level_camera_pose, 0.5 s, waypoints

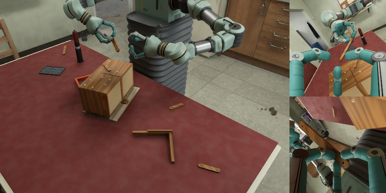R -165 505 1139, 79 61 -13, -1 22 98, 16, tips 0 -15 129, 15 7 130, -16 7 130. L -63 459 1011, -85 0 53, 53 1 85, 34, tips 0 25 133, 21 -13 132, -21 -13 133. Base. Camera 835, 0 61 79, 100 1 0
R459626535579561487499522598016t500500500i500500500m500500500 L484615503415500553553501585034t500500500i500500500m500500500 B500500500

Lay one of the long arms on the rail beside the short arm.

R453637542534592481469530590001i495500497m506499497 Li500501500
